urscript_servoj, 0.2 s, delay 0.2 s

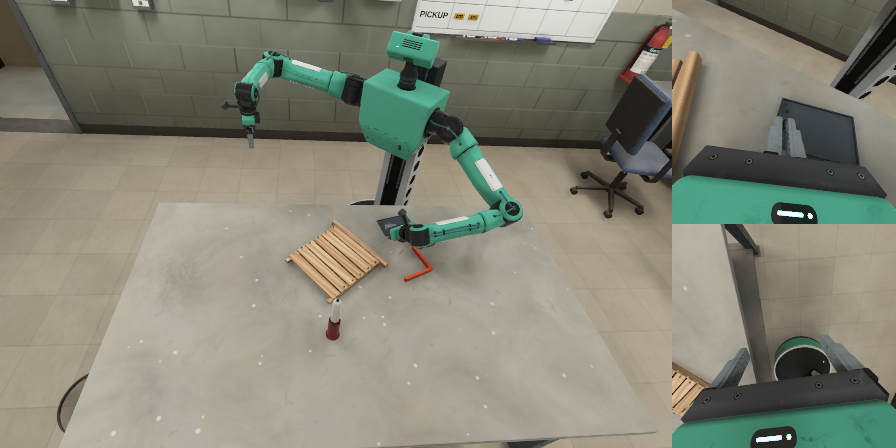R joints 110 68 -102 99 -81 96 -106, 558 -441 253, 0 0 -100, -69 -73 1, 106. L joints 35 62 -53 108 119 -76 93, 421 223 41, -36 -74 -57, -90 44 0, 6. Torso joints 566. Base. Camera 1426 586 1127, -58 -37 -73, -60 80 8
servoj([1.9251, 1.1801, -1.7723, 1.7251, -1.4179, 1.6749, -1.8449]) # right
rq_move(9) # right
servoj([0.6115, 1.0760, -0.9201, 1.8771, 2.0844, -1.3285, 1.6154]) # left
rq_move(241) # left
set_torso([0.566])
set_base([0.000, 0.000, 0.0000])

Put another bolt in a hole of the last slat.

servoj([0.8425, 0.9286, -0.9614, 1.7538, 1.9299, -1.5482, 1.6818]) # left
rq_move(255) # left
set_base([0.000, 0.000, 0.0003])
